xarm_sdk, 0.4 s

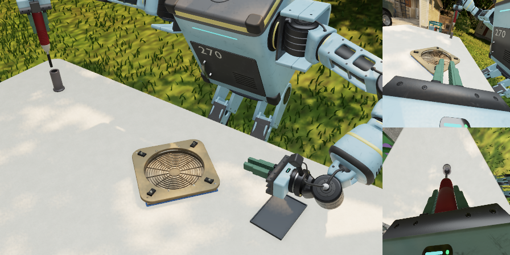R 373 -644 272, -1 0 -100, -87 49 0, 36. L 450 301 136, 0 -100 -9, -100 0 0, 13. Base. Camera 1144 630 837, -64 -48 -61, -59 81 -2
right.set_servo_cartesian([372.8, -644.4, 272.0, 179.8, -0.4, -119.6])
right.set_gripper_position(275)
left.set_servo_cartesian([450.3, 301.2, 136.4, -179.2, -84.9, -90.9])
left.set_gripper_position(97)
base.move(0.0, 0.0, 0.0)

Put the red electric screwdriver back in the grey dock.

right.set_servo_cartesian([361.8, -650.7, 268.2, 180.2, -0.5, -119.5])
right.set_gripper_position(198)
left.set_servo_cartesian([450.5, 301.6, 136.4, -179.0, -84.9, -91.1])
